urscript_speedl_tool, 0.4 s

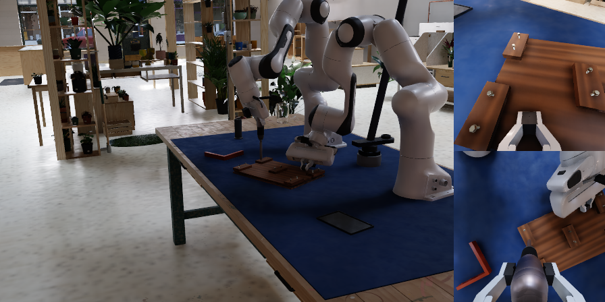R 128 411 1991, 35 93 12, 32 1 -95, 34. L 296 580 1853, -46 58 -67, -82 0 57, 0. Camera 610, -1 26 97, 100 3 0

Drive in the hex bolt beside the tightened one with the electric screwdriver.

speedl(in_tool([-0.002, -0.002, -0.001, 0.00, 0.00, 0.00]), a=5) # right
rq_move(255) # right
speedl(in_tool([0.000, 0.000, 0.000, 0.00, 0.00, 0.00]), a=5) # left
rq_move(254) # left
